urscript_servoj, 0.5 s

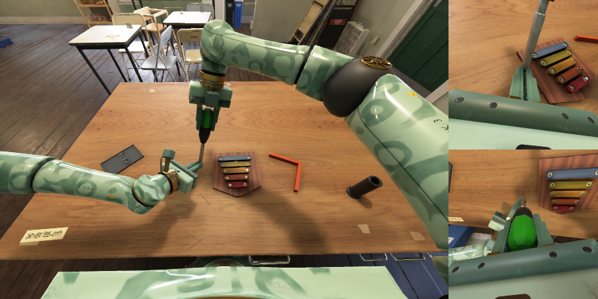R joints 101 2 -89 62 147 -110 85, 504 52 216, -30 21 -93, 14 -96 -26, 34. L joints 83 47 -121 129 -1 -62 -66, 449 90 73, 70 -50 -52, -57 -82 1, 3. Torso joints 276. Base. Camera 166 -1 543, 60 -1 -80, -1 -100 0
servoj([1.7668, 0.0389, -1.5503, 1.0807, 2.5635, -1.9112, 1.4848]) # right
rq_move(176) # right
servoj([1.4506, 0.8117, -2.1137, 2.2551, -0.0140, -1.0764, -1.1501]) # left
rq_move(249) # left
set_torso([0.276])
set_base([0.000, 0.000, 0.0000])

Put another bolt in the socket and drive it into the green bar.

servoj([1.7753, 0.0388, -1.5479, 1.0766, 2.5727, -1.9190, 1.4884]) # right
rq_move(255) # right
servoj([1.4487, 0.8139, -2.1083, 2.2594, -0.0245, -1.0819, -1.1464]) # left
rq_move(255) # left
